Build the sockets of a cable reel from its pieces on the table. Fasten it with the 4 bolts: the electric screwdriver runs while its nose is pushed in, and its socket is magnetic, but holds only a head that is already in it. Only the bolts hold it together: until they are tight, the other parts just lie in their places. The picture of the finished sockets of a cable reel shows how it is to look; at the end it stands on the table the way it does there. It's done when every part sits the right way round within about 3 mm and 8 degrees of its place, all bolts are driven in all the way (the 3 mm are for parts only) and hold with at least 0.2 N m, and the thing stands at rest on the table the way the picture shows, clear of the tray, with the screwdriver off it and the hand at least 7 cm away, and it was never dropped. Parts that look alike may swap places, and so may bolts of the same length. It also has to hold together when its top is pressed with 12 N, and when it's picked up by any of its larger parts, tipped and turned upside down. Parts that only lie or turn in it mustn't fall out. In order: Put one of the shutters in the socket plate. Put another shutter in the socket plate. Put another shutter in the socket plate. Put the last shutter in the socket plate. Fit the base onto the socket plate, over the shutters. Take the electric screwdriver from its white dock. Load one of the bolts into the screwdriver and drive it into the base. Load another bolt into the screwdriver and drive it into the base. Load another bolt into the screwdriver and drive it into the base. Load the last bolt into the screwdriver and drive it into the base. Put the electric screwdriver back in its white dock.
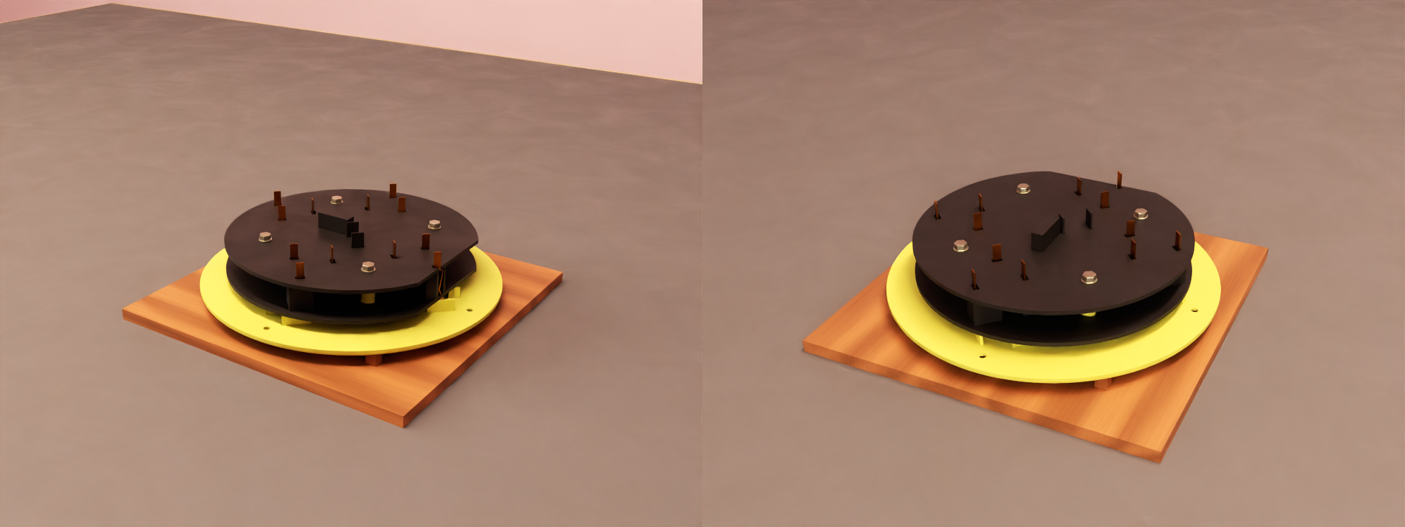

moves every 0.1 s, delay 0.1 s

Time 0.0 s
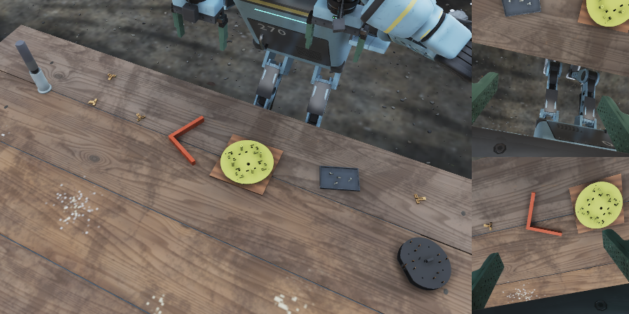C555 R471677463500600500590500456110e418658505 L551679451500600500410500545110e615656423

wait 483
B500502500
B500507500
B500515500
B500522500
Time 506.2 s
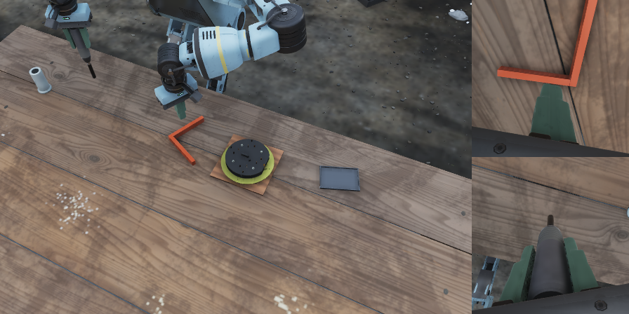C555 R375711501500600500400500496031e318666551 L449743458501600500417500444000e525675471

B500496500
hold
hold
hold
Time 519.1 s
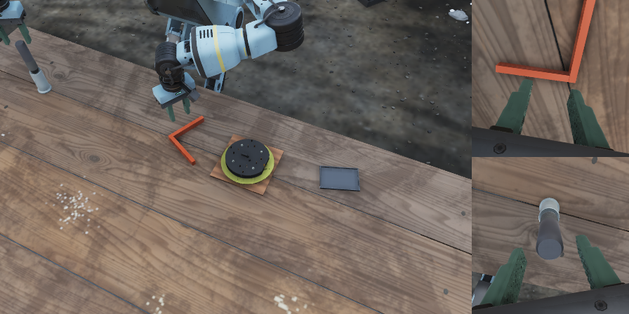C555 R321715514500600500400500496056e297675587 L448743459500600499417500444040e523674472

R501485501 Le501504500
R500488499e501493499
hold
hold
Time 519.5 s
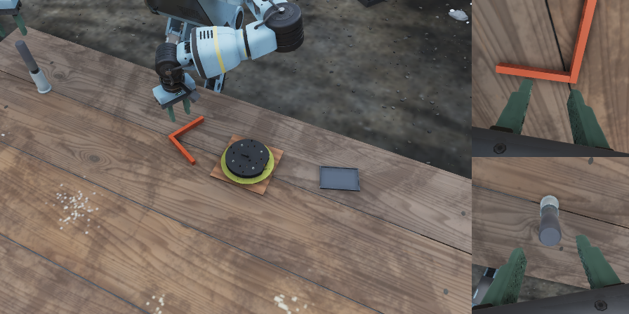C555 R321708514500600500400500496056e298672586 L448743459500600500417500444040e523675472

hold
hold
hold
hold
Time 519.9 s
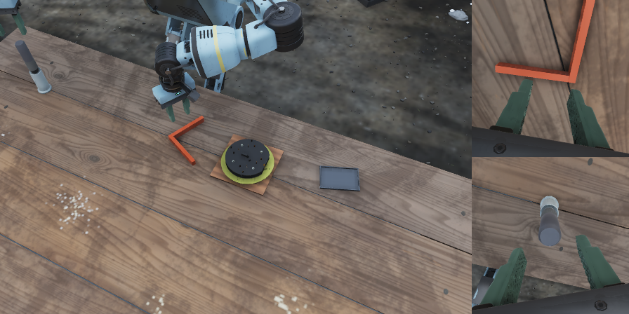C555 R321709514500600500400500496056e298671586 L448743459501600500417500444040e523675472

hold
hold
hold
hold
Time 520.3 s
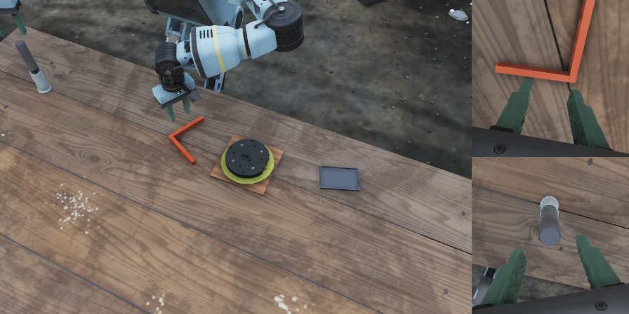C555 R321709514500600500400500496056e298671586 L448743459500600500417500444040e523674472

hold
hold
hold
hold
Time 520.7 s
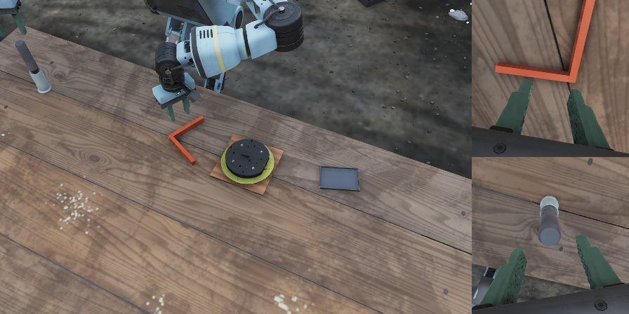C555 R321709514500600500400500496056e298671586 L448743459500600500417500444040e523674472

done
